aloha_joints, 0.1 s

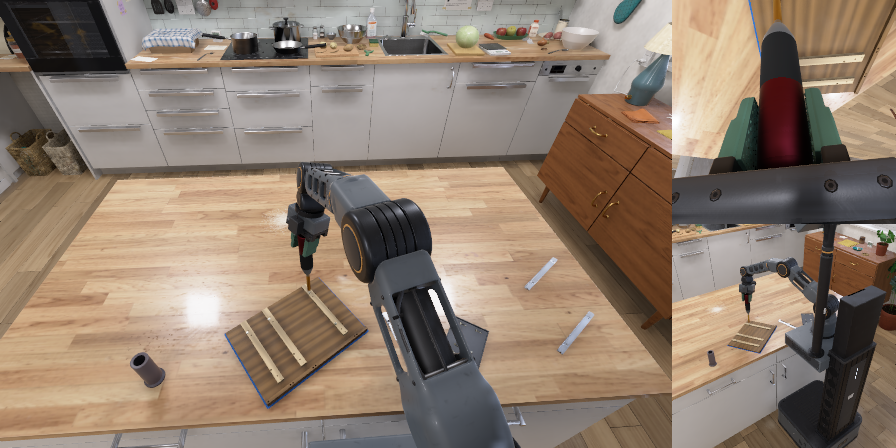R joints -16 53 62 14 72 60, 597 203 225, -17 20 -97, -75 -66 0, 35. Torso joints 555. Base. Camera 23 161 829, 73 -5 -68, -7 -100 0
[-0.285, 0.932, 1.078, 0.248, 1.249, 1.039, 0.37, 0.555, 0.000, 0.000, 0.000]

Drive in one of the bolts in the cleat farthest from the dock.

[-0.287, 0.958, 1.020, 0.227, 1.308, 0.927, 0.27, 0.556, 0.000, 0.000, 0.000]
